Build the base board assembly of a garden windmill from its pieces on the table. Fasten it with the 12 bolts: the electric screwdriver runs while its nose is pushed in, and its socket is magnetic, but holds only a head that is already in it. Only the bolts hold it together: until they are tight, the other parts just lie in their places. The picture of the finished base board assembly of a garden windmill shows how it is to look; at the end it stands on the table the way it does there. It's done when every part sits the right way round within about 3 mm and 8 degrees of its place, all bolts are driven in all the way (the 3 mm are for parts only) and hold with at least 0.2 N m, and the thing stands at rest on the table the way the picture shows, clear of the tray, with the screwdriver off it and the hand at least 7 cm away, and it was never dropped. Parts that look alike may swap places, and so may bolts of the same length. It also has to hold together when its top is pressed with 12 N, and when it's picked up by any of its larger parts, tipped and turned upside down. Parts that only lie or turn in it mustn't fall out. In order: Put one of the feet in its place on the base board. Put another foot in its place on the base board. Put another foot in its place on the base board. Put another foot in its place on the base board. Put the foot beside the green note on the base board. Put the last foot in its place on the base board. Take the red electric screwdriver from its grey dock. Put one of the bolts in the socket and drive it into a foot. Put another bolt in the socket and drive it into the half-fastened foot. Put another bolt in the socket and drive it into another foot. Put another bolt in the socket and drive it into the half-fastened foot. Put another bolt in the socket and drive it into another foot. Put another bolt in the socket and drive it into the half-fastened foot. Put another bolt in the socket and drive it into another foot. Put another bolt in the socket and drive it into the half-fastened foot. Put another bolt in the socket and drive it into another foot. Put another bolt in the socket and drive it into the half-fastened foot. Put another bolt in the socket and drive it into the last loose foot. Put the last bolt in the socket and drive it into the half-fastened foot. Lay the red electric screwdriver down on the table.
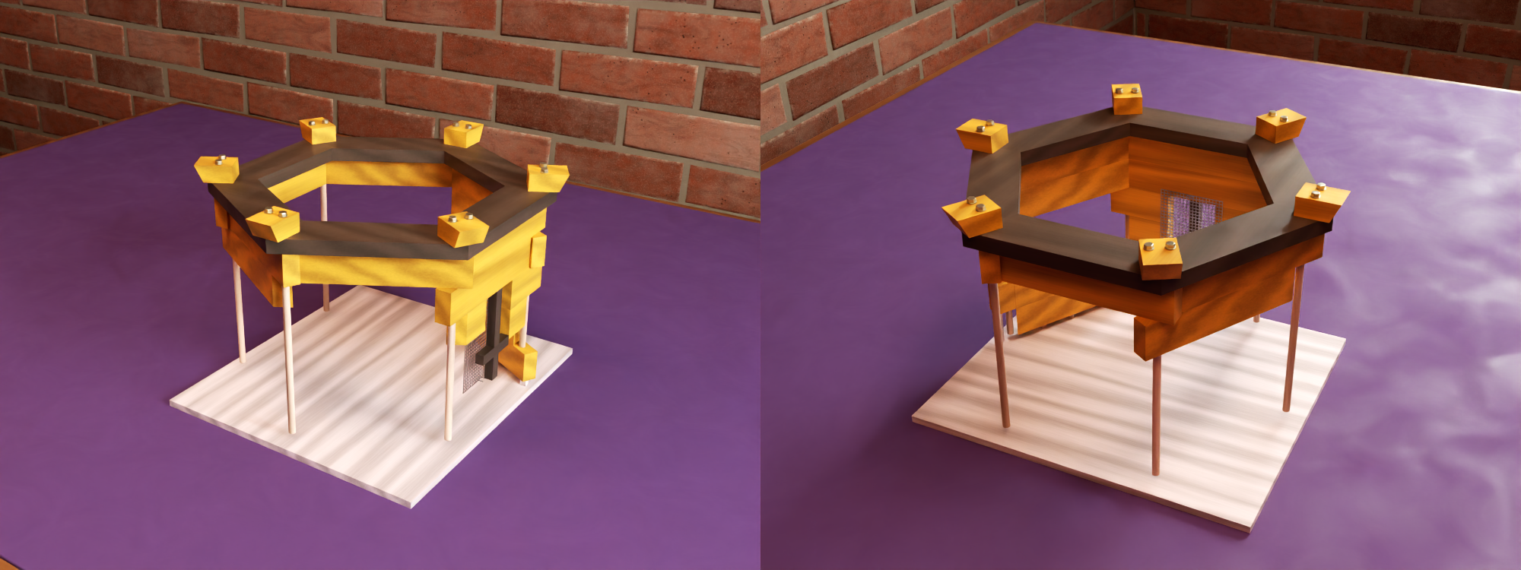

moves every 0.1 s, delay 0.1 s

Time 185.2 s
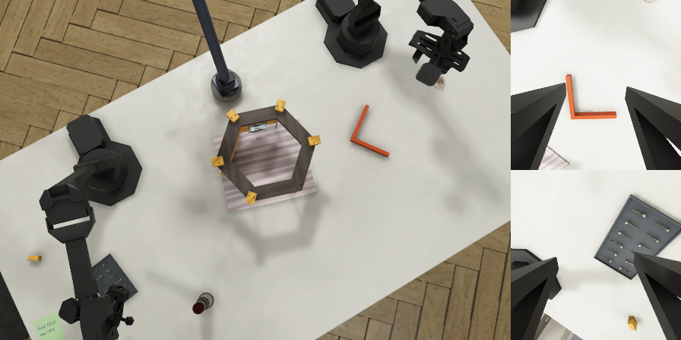C579 R408819220495590544458538417056 L619793374500600496585498448044

R432518492505527516500
R431517494505527516500
R430517497505527516500
R429516500505527516500
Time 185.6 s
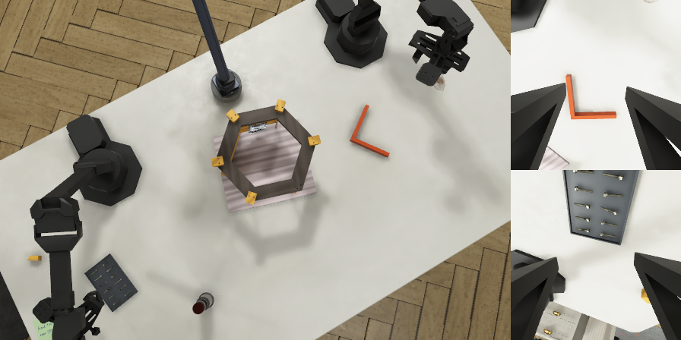C579 R386826217494585552429533438056 L619793374500600496585498448044

R430516504505527516500
R430517507505526516500
R431518513506525516500
R432518519507525516500
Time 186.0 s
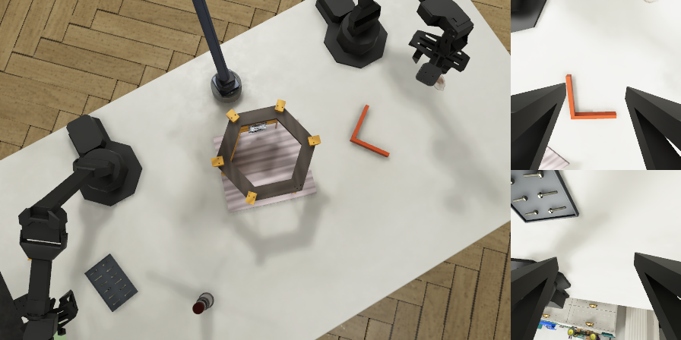C579 R364834220496580560409522465056 L619793374500600496585498448044

R434519524508524515500
R437520528508523515500
R446521530507520513500
R457519529506516510500
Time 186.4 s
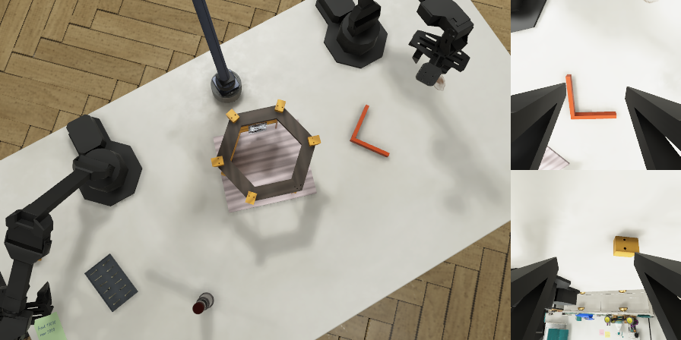C579 R343840227501573568401508492056 L619793374500600496585498448044

R471513524503511507500
R482504518500506505500
R491498511498502504500
hold
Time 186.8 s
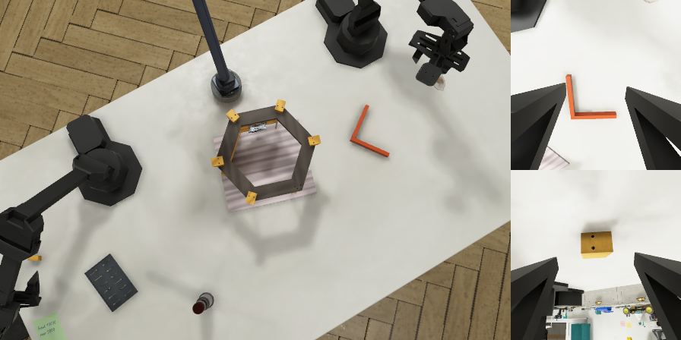C579 R334846235505570571400501505056 L619793374500600496585498448044

hold
R498488499
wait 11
R498489499
R498494503497501502500
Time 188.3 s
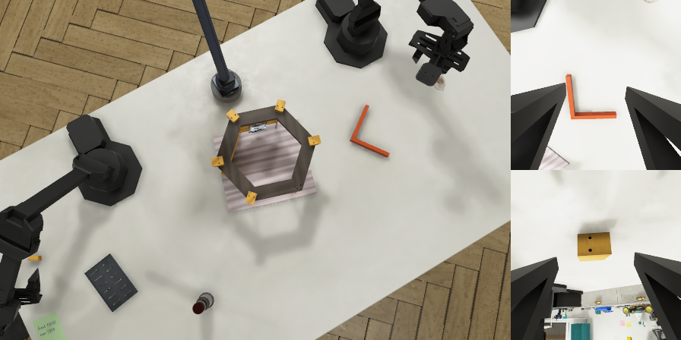C579 R334847237504570571400501505056 L619793374500600496585498448044

R498500509497501501493
R498504514
R498506517497501502490
R498504515497501502500
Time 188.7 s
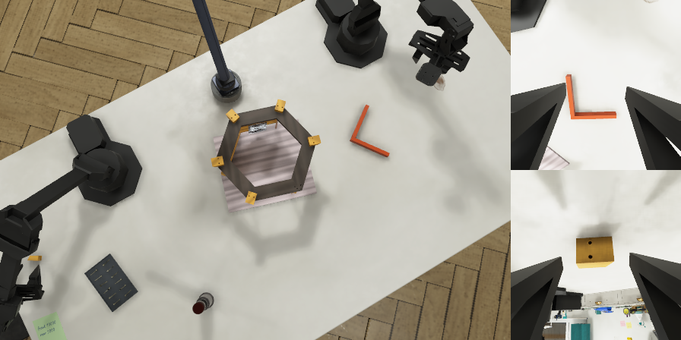C579 R334850240505570571400501505045 L619793374500600496585498448044

R498501512
hold
R497493503
hold
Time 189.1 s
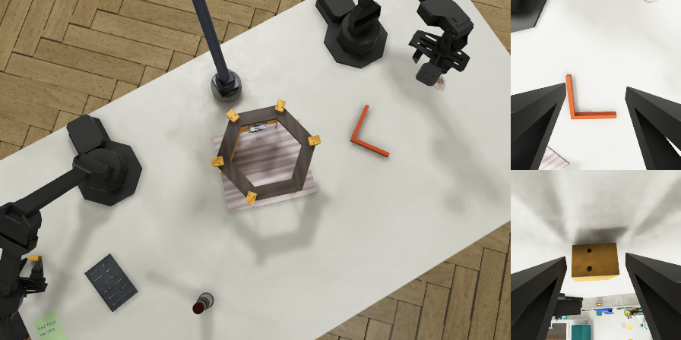C579 R334854244505570571400502506044 L619793374500600496585498448044

R497490498497500502460
R497490498497500502460
R497490498497500502462
hold
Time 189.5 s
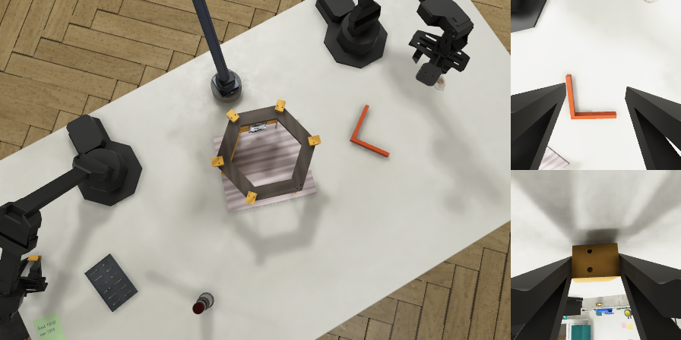C579 R334854244505570571400502505032 L619793374500600496585498448044

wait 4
R497489498
R496480497
R496470495
R496465495496500502500
R496466495
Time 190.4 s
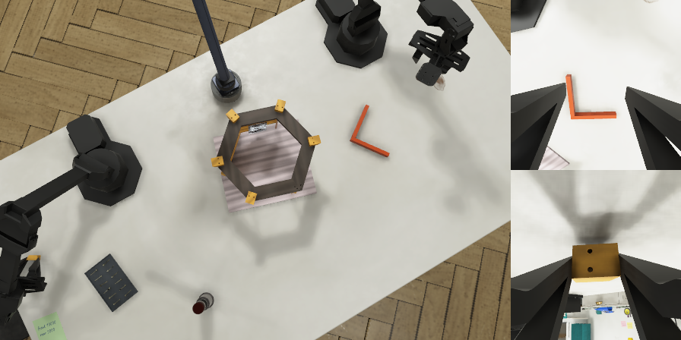C579 R334851244505569572400502505031 L619793374500600496585498448044

R496473496
hold
hold
hold
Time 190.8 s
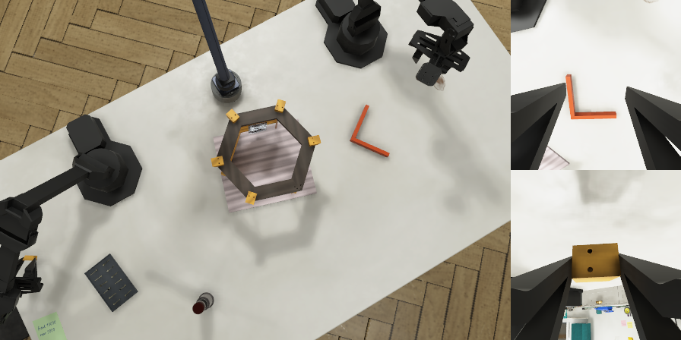C579 R334847244505570571400502505031 L619793374500600496585498448044

hold
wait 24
R498485495
R502477491495499501500
R509467484493497500500
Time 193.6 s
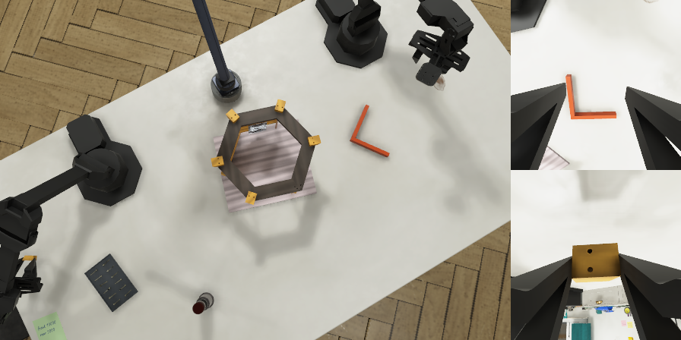C579 R334846244505570571400502506031 L619793374500600496585498448044

R521460471489493498500
R533458460486489497500
R544460453484487495500
R551463452483486494500
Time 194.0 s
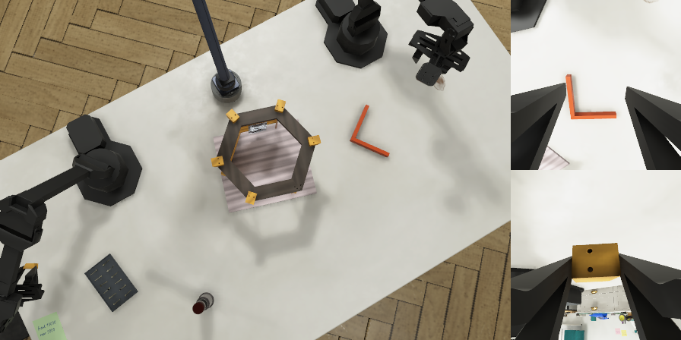C579 R341838237503575566400505498031 L619793374500600496585498448044

R555464454483485493500
R557464457483485492500
R560462460484484492500
R562461463484484491500
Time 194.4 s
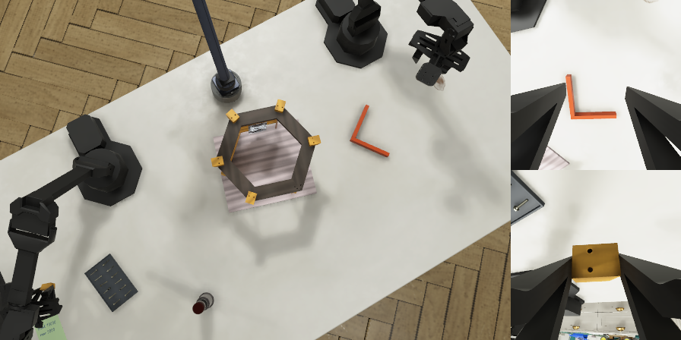C579 R358831223500583555403513481031 L619793374500600496585498448044

R563459468484484490500
R564458472484484489500
R565456477484483489500
R567456481485483489500
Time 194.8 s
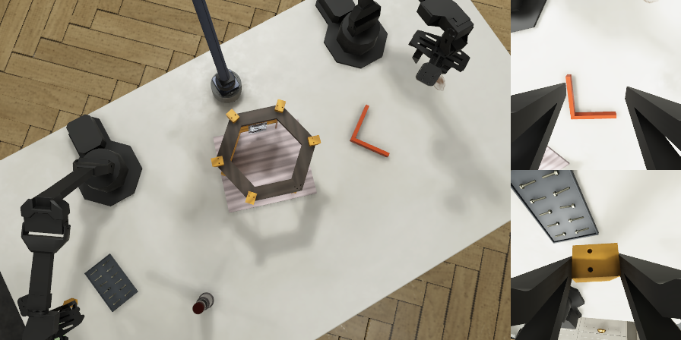C579 R378824213501590544410520462031 L619793374500600496585498448044

R569455487485482489500
R570456492486482488500
R569456496486481487500
R568457499486481487500
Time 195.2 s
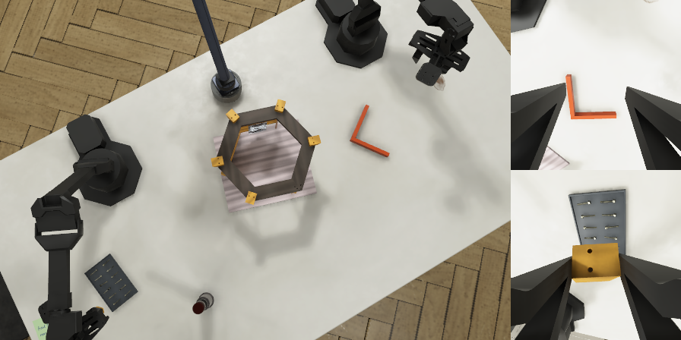C579 R399815209505594534422525443031 L619793374500600496585498448044

R567456504487481486500
R566455509487481486500
R566454514488480486500
R565454518488480486500
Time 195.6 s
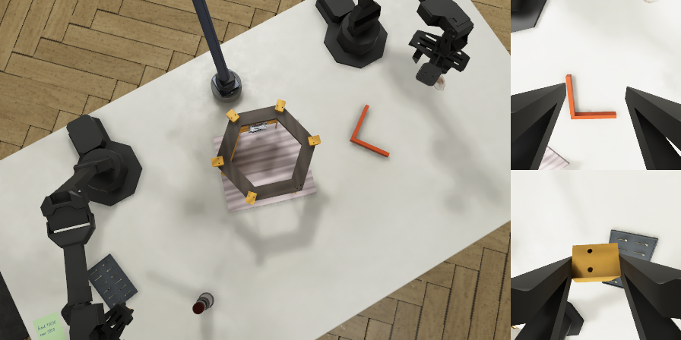C579 R420807209512596527439528426031 L619793374500600496585498448044

R564455522488480485500
R563456524488480485500
R563459525489480485500
R565463527490479485500
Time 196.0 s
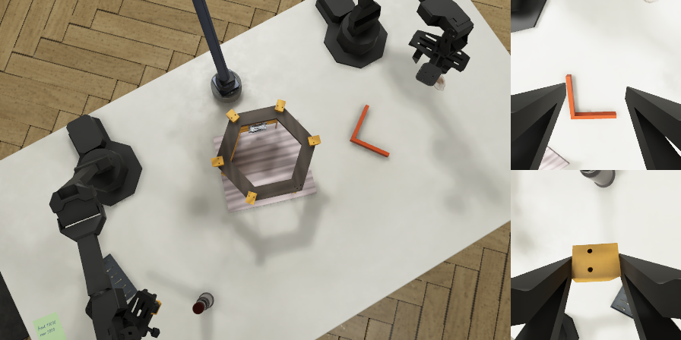C579 R441798215519595523461529413031 L619793374500600496585498448044

R565468529492479485500
R565472531493479485500
R564476533494479485500
R563477536495479485500
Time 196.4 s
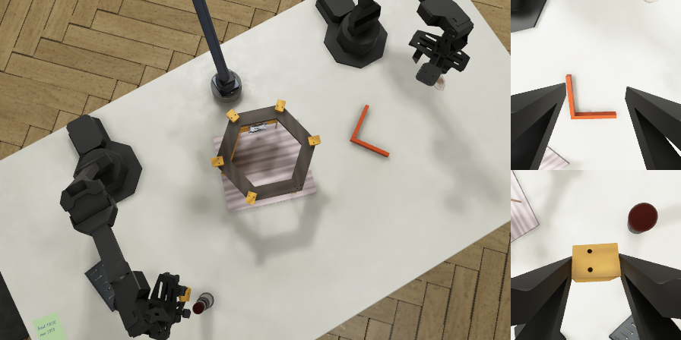C579 R461790224528593522486527405031 L619793374500600496585498448044

R561477541495479484500
R560478546495479484500
R559481548495479484500
R559484549496480484500
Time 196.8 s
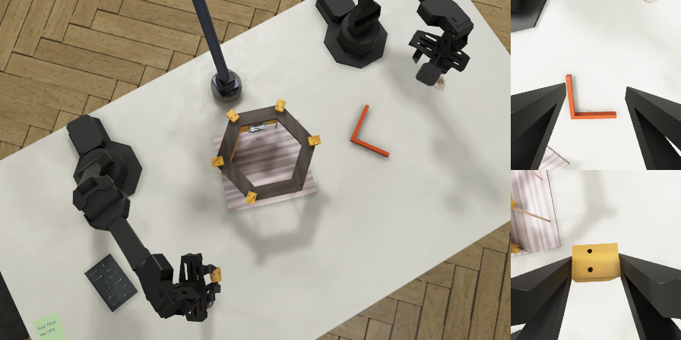C579 R480786237536589526512523403031 L619793374500600496585498448044

R558488549496480484500
R556491549497481484500
R555494549498482484500
R555497549498483485500
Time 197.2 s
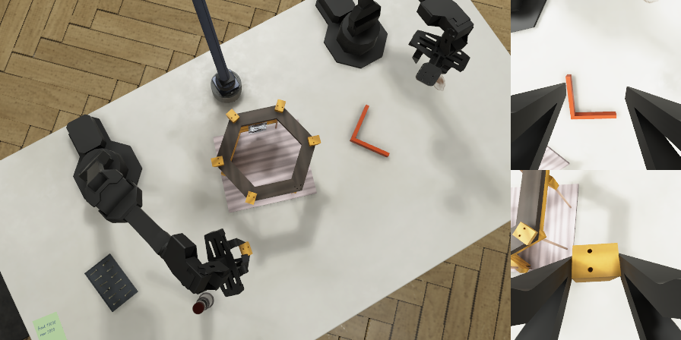C579 R498785252543584532536517408031 L619793374500600496585498448044

R554500549499484485500
R552504548499484485500
R549510548500485487500
R547516548501487488500
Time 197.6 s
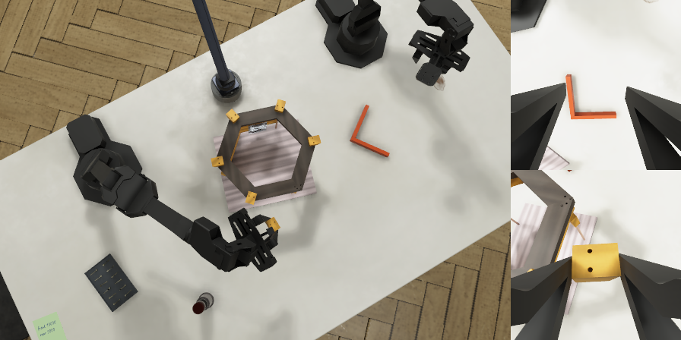C579 R515788267547578540554510417031 L619793374500600496585498448044

R545518549501489489500
R542515549501490488500
R532510546501492489500
R521504538500494490500
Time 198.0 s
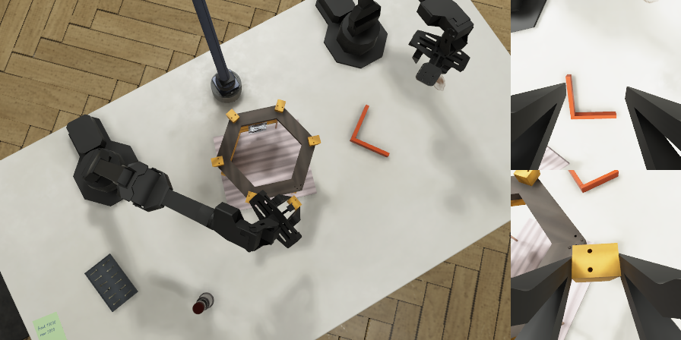C579 R530795282550573547565504425031 L619793374500600496585498448044

R512502527500497492500
R505498517
R500490510
R498484507
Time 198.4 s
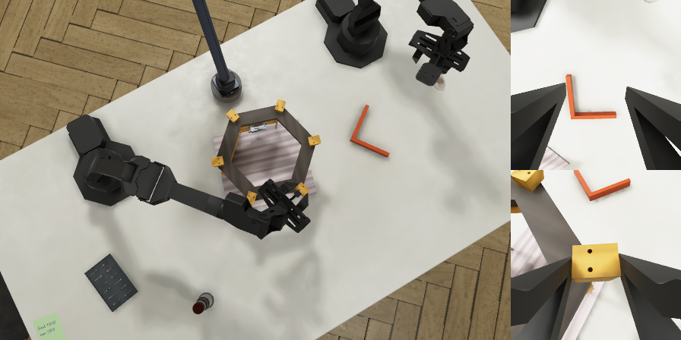C579 R534803290551570550569502427031 L619793374500600496585498448044

R497482506
hold
R498480506
hold
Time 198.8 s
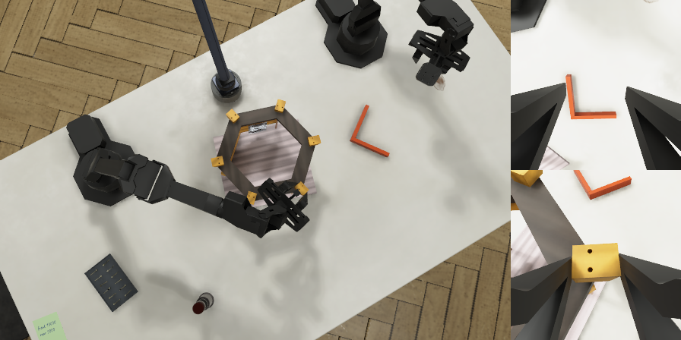C579 R534805291551570550568502427031 L619793374500600496585498448044

R498479505
hold
hold
hold
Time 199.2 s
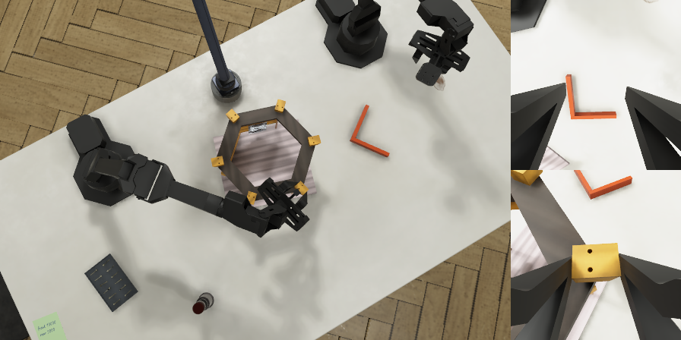C579 R534805291551570550568502427031 L619793374500600496585498448044

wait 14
R498477505
R497478506
R496478507
R496479507
hold
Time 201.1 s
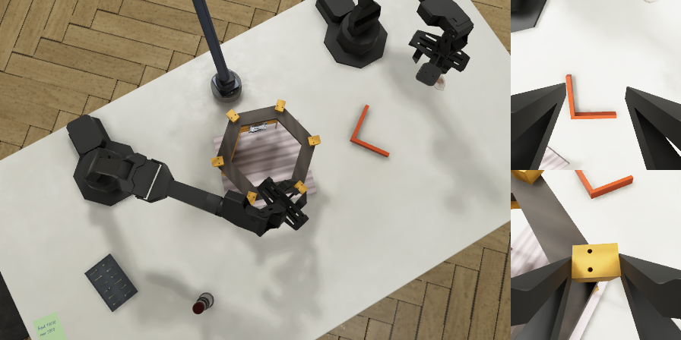C579 R534806292551570550568502427031 L619793374500600496585498448044

R498479505
R498479504
R498479504
R498479504
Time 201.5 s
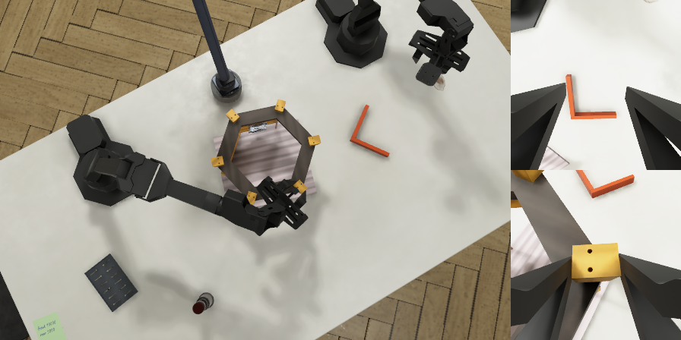C579 R534806292551570550568502427031 L619793374500600496585498448044

R498479504
R499479504
R499480504
R499481503
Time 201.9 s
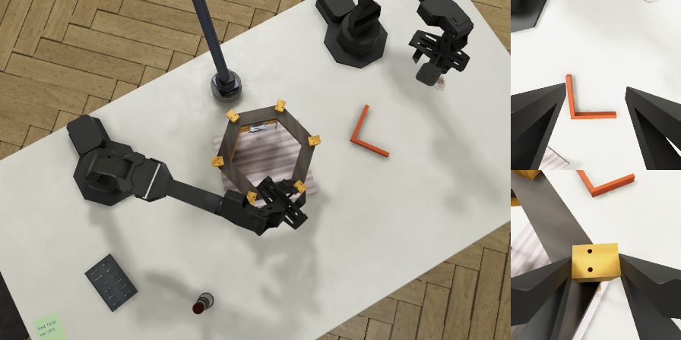C579 R534807292551570550568502427031 L619793374500600496585498448044

R499483503
R499483503
hold
hold
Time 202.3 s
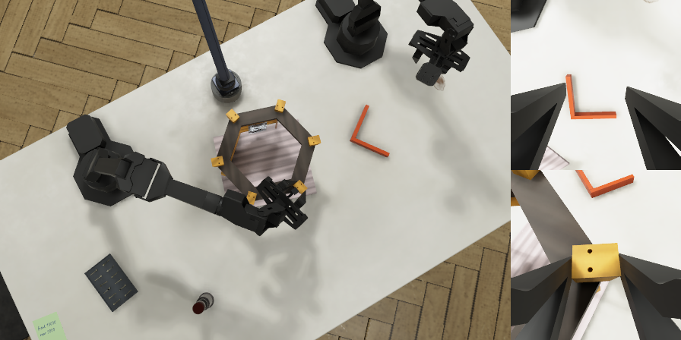C579 R534807292552570550568501427031 L619793374500600496585498448044

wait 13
R498482503499499496515
R499481503499499496513
R499479503
R499478503
R498477502
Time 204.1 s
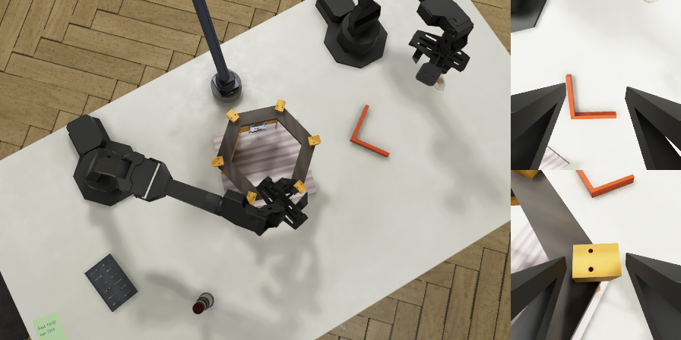C579 R534807292552570550568501427044 L619793374500600496585498448044

R496473498
R492468493499500495500
R488461489
R486454485498501493500
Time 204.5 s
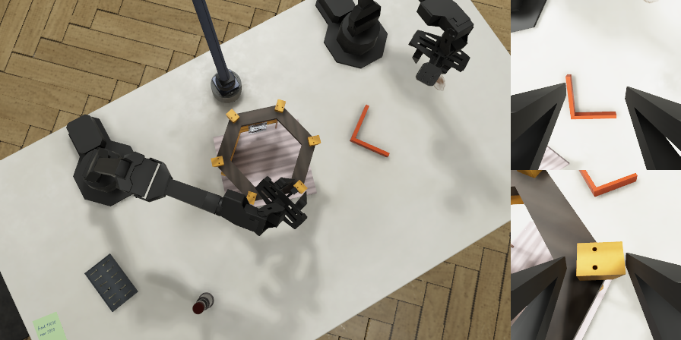C579 R533807292551570551569502428044 L619793374500600496585498448044

R487454487
R490459492
R493465497
R496469500
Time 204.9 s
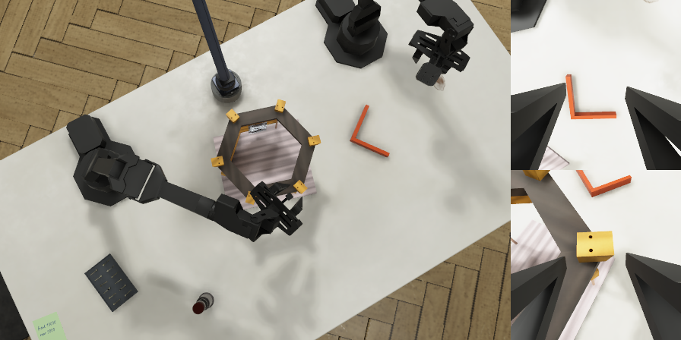C579 R529802288552570550568501427044 L619793374500600496585498448044

hold
hold
hold
hold
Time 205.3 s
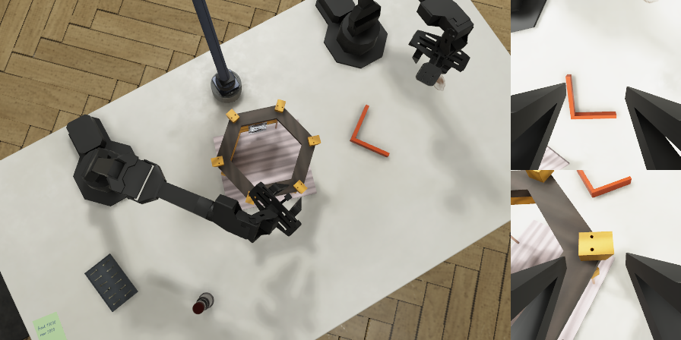C579 R529800288552570550569501427044 L619793374500600496585498448044

hold
hold
hold
hold
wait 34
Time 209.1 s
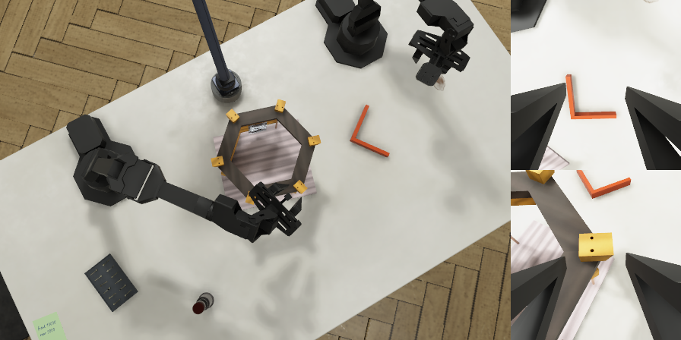C579 R529800288552569550569500427044 L619793374500600496585498448044

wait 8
R496472498498500494500
R493462493497498492500
R488454482492496487500
R482451467485492478500
R476453455477489470518
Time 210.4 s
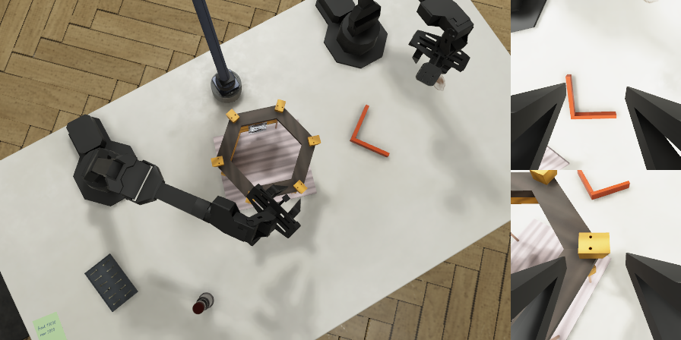C579 R527796285553569549571495430044 L619793374500600496585498448044

R471459447472488467500
R468465446468489467500
R466470449466490468500
R464473452463491470500
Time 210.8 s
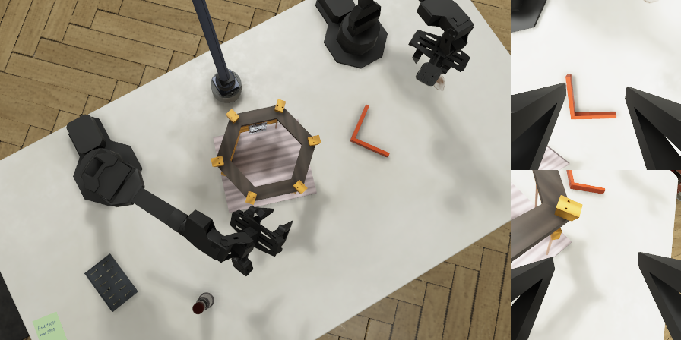C579 R519789268568562538572451451062 L619793374500600496585498448044

R462475452461492473500
R460477453459494476500
R458480455458495479500
R454483458457497482500
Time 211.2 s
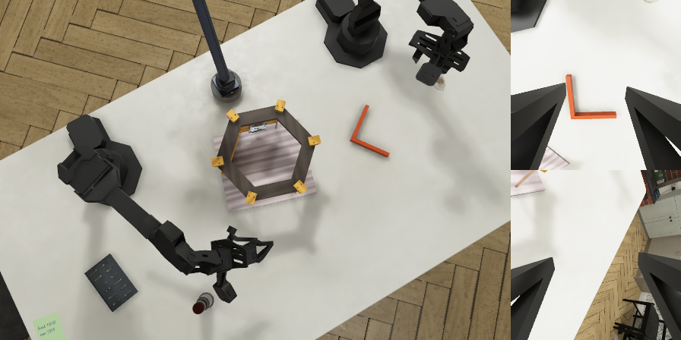C579 R508787252581555521557419489062 L619793374500600496585498448044

R450487461456498486500
R447491463455500490500
R445495465455501493500
R444500468455502497500
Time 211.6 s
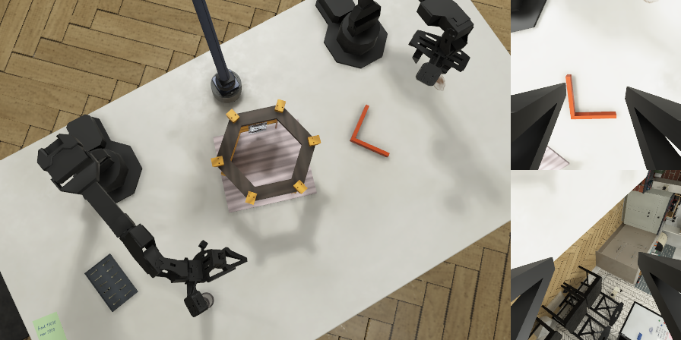C579 R492787239587549499546418534062 L619793374500600496585498448044

R442506470456502501500
R441512473457503505500
R441517476459504508500
R442522480462504511500
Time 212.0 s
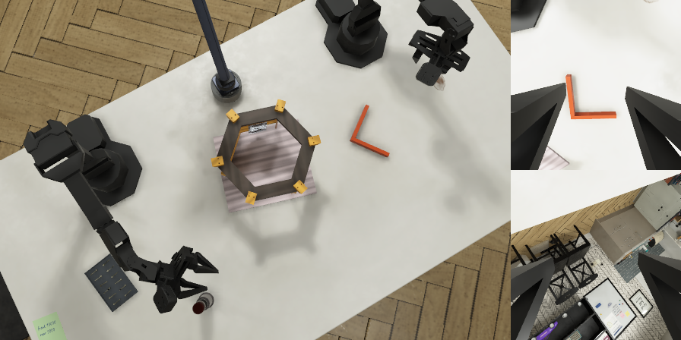C579 R474793229585546475548447570062 L619793374500600496585498448044

R444527484466505514500
R452532486472505515500
R466534486479504514500
R483529486486503510500
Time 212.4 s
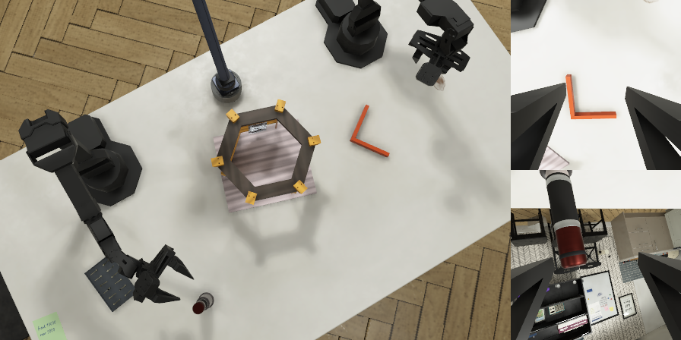C579 R458805223576547456556486581062 L619793374500600496585498448044

R499516485492503505500
R507507486
R509499491
R507493494498500499500
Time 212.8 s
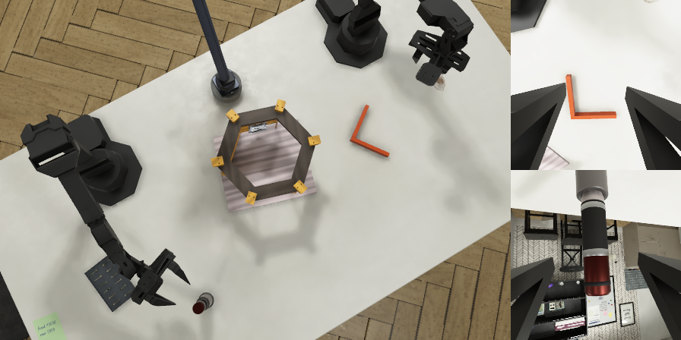C579 R456812220571549450559497581062 L619793374500600496585498448044

R504491495
hold
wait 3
R506490494
R512490490498500499494
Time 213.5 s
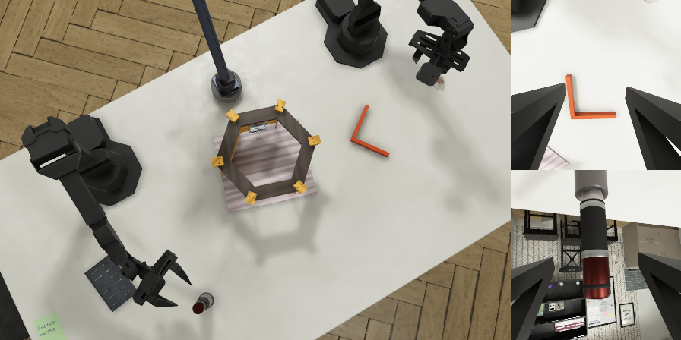C579 R456812219571549450559497581062 L619793374500600496585498448044

R518491485
R524491482498500499491
R526491481
R528490481498500499494
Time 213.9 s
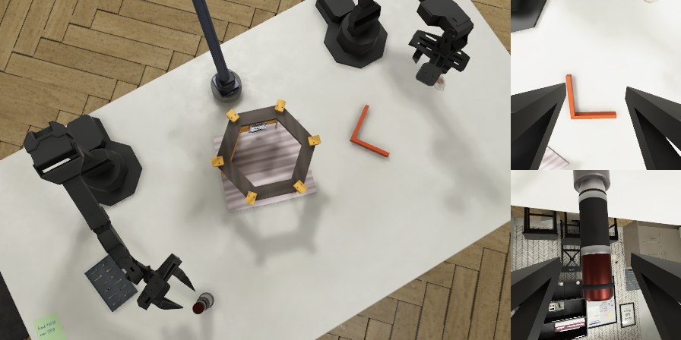C579 R460812216571549450559497581050 L619793374500600496585498448044

R525491483
R521491485
R514491489
R509491492
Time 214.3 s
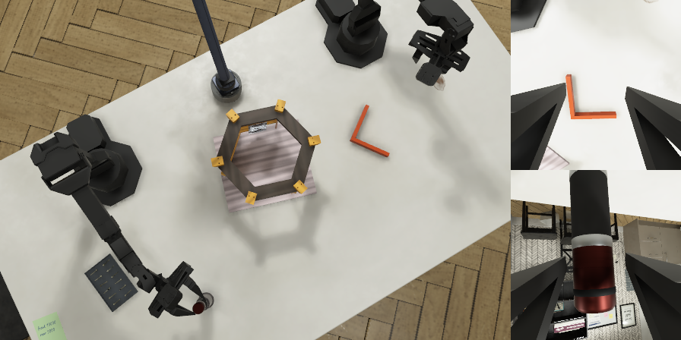C579 R468812211571549450559497581044 L619793374500600496585498448044

hold
R503491496498500498460
R503490497498500498460
R503490497498500498462
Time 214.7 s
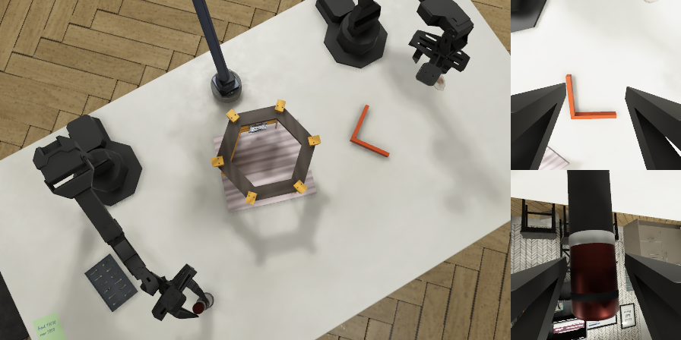C579 R469812210571549450559497581038 L619793374500600496585498448044

hold
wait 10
R503490498
R503477499497500498500
R503459499496499497500
